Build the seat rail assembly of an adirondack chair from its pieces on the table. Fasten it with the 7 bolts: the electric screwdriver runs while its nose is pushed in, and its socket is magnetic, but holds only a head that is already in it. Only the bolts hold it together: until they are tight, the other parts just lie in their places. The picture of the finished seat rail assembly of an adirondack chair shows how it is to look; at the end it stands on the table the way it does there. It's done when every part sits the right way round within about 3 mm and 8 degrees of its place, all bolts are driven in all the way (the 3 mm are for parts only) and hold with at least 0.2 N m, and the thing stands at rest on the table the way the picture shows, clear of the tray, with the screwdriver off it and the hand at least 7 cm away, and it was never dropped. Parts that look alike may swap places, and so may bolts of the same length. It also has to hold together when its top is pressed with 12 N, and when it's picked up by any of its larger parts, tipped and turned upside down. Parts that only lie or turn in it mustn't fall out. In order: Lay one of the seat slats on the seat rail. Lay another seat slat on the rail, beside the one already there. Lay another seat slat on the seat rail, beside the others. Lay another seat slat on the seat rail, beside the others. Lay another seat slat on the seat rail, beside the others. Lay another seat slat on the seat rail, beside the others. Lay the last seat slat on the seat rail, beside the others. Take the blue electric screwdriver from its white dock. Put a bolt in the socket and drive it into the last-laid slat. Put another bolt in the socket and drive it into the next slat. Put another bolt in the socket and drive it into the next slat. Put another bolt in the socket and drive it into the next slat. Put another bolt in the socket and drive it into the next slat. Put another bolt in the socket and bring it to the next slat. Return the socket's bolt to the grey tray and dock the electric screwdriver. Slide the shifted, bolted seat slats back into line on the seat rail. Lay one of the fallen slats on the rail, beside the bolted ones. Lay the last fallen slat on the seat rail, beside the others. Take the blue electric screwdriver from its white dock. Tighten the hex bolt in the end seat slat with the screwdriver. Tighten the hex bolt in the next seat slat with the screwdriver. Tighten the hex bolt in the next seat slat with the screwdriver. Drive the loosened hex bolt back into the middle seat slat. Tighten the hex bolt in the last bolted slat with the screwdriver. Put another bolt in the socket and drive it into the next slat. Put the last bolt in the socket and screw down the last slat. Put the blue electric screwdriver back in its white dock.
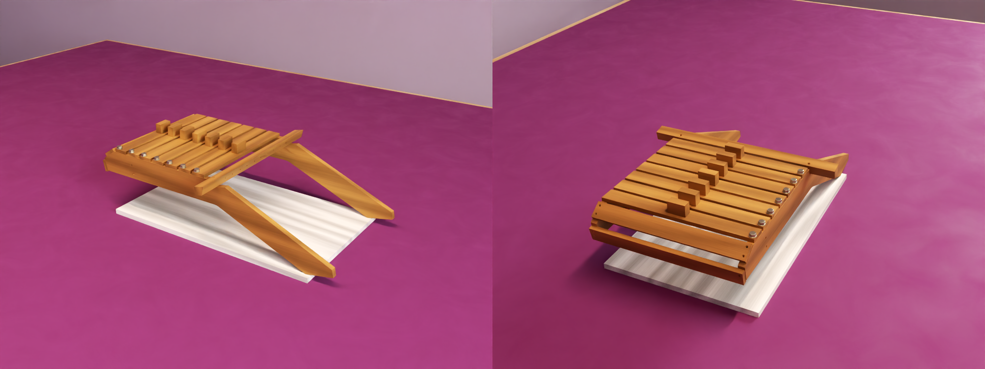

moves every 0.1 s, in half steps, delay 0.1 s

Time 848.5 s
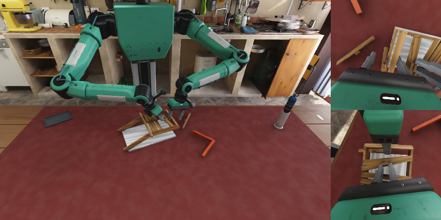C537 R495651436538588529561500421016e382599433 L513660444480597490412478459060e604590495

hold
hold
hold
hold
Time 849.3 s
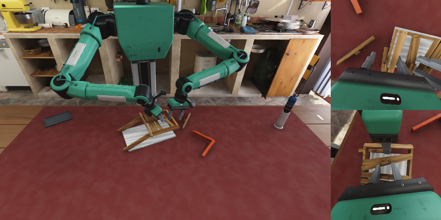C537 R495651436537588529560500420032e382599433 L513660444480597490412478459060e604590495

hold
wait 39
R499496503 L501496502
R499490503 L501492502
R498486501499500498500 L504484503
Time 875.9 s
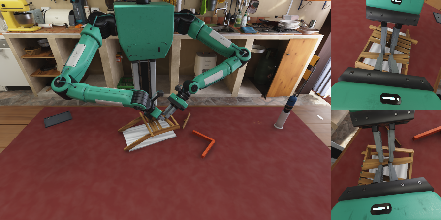C537 R496651437545581539566500425016e381602436 L500650438435560454442500582016e612590509

hold
hold
hold
hold
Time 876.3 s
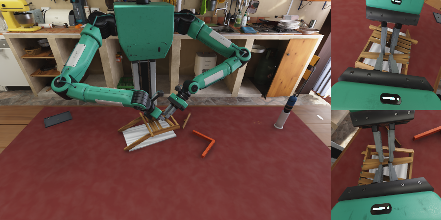C537 R496651437545581539566500425016e381602436 L500650438435560454442500582016e612590509

hold
hold
hold
hold
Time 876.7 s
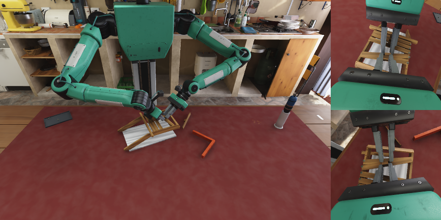C537 R496651437545581539566500425016e381602436 L500650438435560454442500582016e612590509

hold
hold
hold
hold
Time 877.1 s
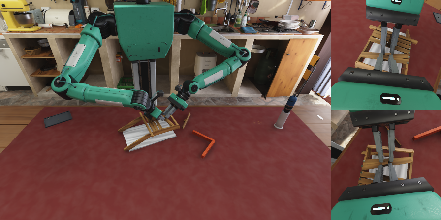C537 R496651437545581539566500425016e381602436 L500650438435560454442500582016e612590509

hold
hold
hold
hold
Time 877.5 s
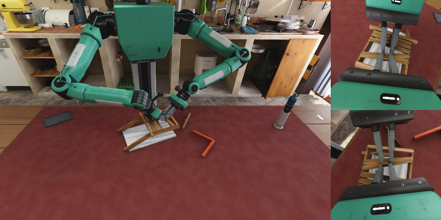C537 R496651437545581539566500425016e381602436 L500650438435560454442500582016e612590509

hold
hold
hold
hold
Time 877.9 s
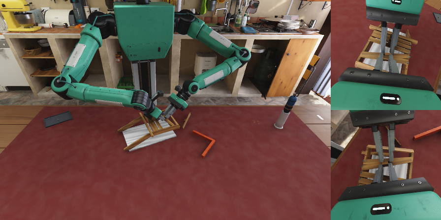C537 R496651437545581539566500425016e381602436 L500650438435560454442500582016e612590509

hold
hold
hold
hold
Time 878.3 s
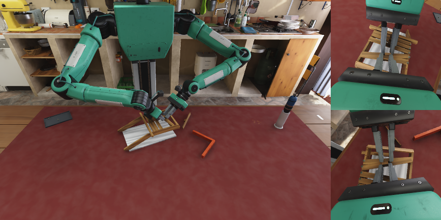C537 R496651437545581539566500425016e381602436 L500650438435560454442500582016e612590509

hold
hold
hold
hold
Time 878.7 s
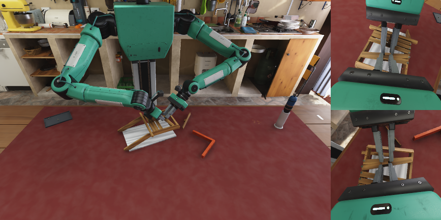C537 R496651437545581539566500425016e381602436 L500650438435560454442500582016e612590509

hold
hold
hold
hold
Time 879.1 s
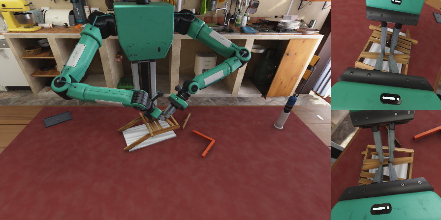C537 R496651437545581539566500425016e381602436 L500650438435560454442500582016e612590509

hold
hold
hold
hold
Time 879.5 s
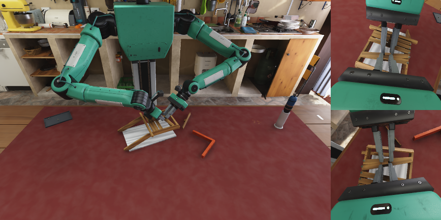C537 R496651437545581539566500425016e381602436 L500650438435560454442500582016e612590509

hold
R496496495
R495496494
R494496492
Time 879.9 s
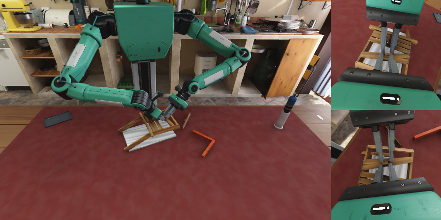C537 R496651437545581539566500425016e381602436 L500650438435560454442500582016e612591509

hold
R491496491498502501500
hold
hold
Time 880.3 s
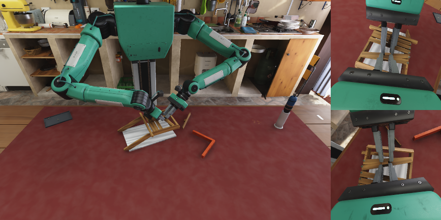C537 R496651437545580539566500425016e381602436 L500650438435560454442500582016e612591509

R493496490
hold
hold
hold
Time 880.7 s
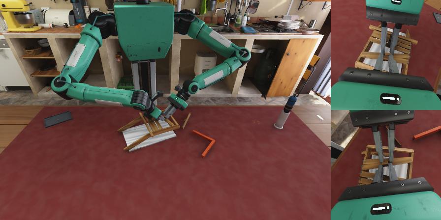C537 R496651437545580539566500425016e381602436 L500650438435560454442500582016e612591509

hold
hold
hold
hold
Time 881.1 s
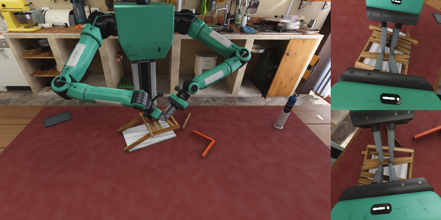C537 R496651436545580539566500425016e381602436 L500650438435560454442500582016e612591509

hold
hold
hold
hold
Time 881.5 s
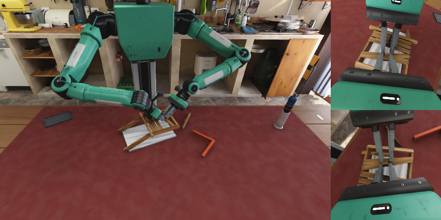C537 R496651436545580539566500425016e381602436 L500650438435560454442500582016e612591509

hold
hold
hold
hold
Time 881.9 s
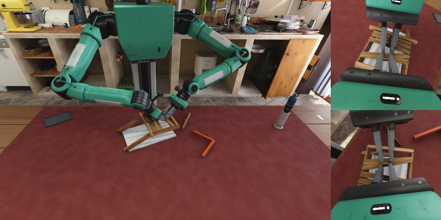C537 R496651436545580539566500425016e381602436 L500650438435560454442500582016e612591509

hold
hold
hold
hold
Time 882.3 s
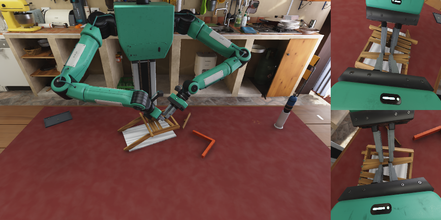C537 R496651436545580539566500425016e381602436 L500650438435560454442500582016e612591509

hold
hold
hold
hold
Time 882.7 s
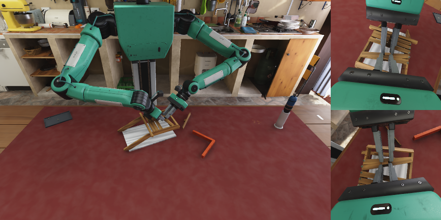C537 R496651436545580539566500425016e381602436 L500650438435560454442500582016e612591509

hold
hold
hold
hold
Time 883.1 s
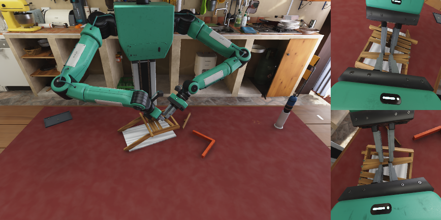C537 R496651436545580539566500425016e381602436 L500650438435560454442500582016e612591509

hold
hold
hold
hold
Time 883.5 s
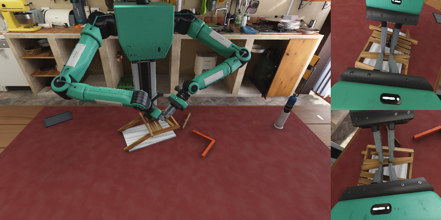C537 R496651436545580539566500425016e381602436 L500650438435560454442500582016e612591509

hold
hold
hold
hold
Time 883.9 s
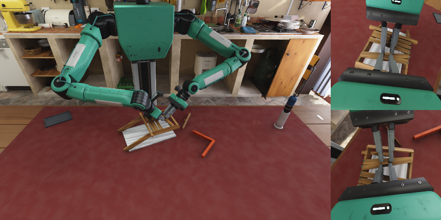C537 R496651436545580539566500425016e381602436 L500650438435560454442500582016e612591509

hold
hold
hold
hold
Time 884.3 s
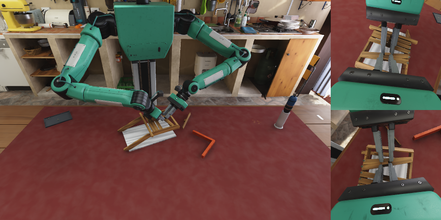C537 R496651436545580539566500425016e381602436 L500650438435560454442500582016e612591509

hold
hold
hold
hold
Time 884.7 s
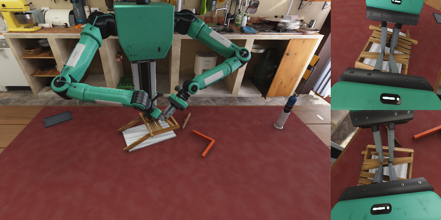C537 R496651436545580539566500425016e381602436 L499650438435560454442500582016e612591509

hold
hold
hold
hold
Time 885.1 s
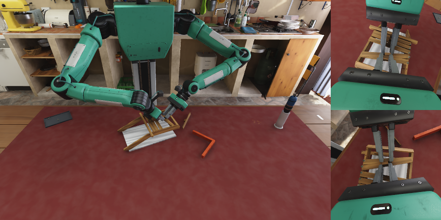C537 R496651436545580539566500425016e381602436 L499650438435560454442500582016e612591509

hold
R491496491
hold
R489496490 L502508504
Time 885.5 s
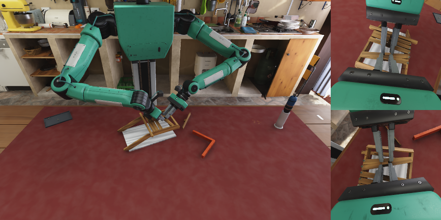C537 R496651436545580539566500425016e380602436 L499650438435560454442500582016e612591509

hold
R488496488
hold
hold
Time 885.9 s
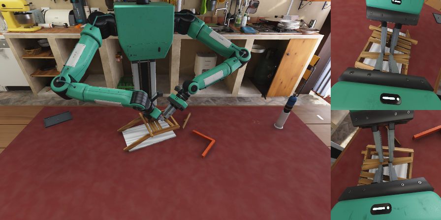C537 R495651436545580539566500425016e380602436 L499650438435560454442500582017e612591509

hold
hold
hold
hold
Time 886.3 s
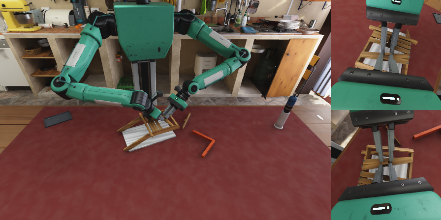C537 R495651436545580539566500425016e380602436 L499650438435560454442500582017e612591509

hold
hold
hold
hold
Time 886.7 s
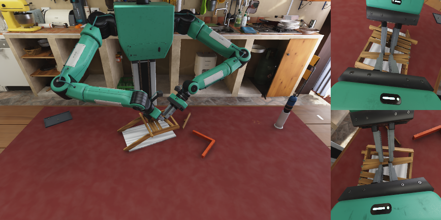C537 R495651436545580539566500425016e380602436 L499650438435560454442500582017e612591509

hold
hold
hold
hold
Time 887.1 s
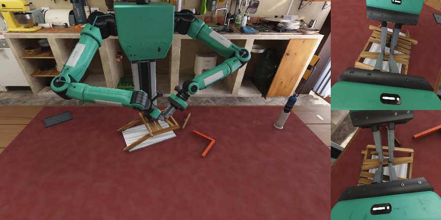C537 R495651436545580539566500425016e380602436 L499650438435560454442500582017e612591509

hold
hold
hold
hold
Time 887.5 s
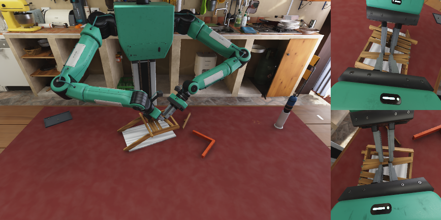C537 R495651436545580539566500425016e380602436 L499650438435560454442500582016e612591509

hold
hold
hold
hold
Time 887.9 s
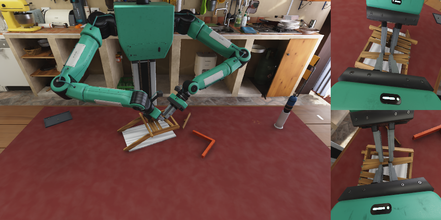C537 R495651436545580539566500425016e380602436 L499650438435560454442500582016e612591509

hold
hold
hold
hold
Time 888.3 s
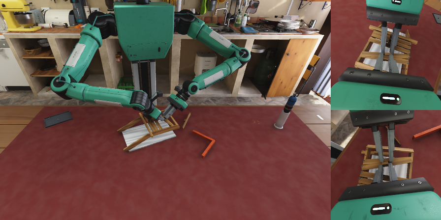C537 R495651436545580539566500425016e380602436 L499650438435560454442500582016e612591509

hold
hold
hold
hold
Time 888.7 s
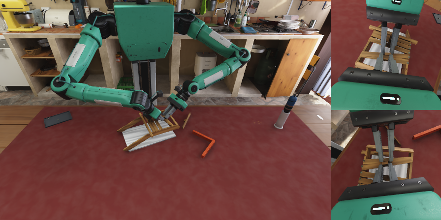C537 R495651436545580539566500425016e380602436 L499650438435560454442500582016e612591509

hold
hold
hold
hold
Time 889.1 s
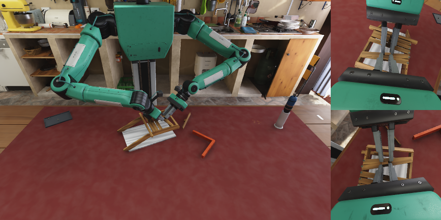C537 R495651436545580539566500425016e380602436 L499650438435560454442500582016e612591509

hold
hold
hold
hold
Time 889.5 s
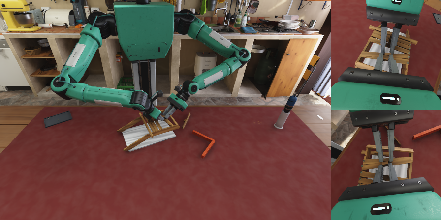C537 R495651436545580539566500425016e380602436 L499650438435560454442500582016e612591509

hold
hold
hold
hold
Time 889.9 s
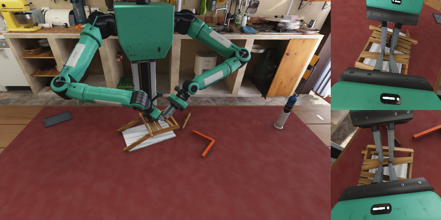C537 R495651436545580539566500425016e380602436 L499650438435560454442500582016e612591509

hold
hold
hold
hold
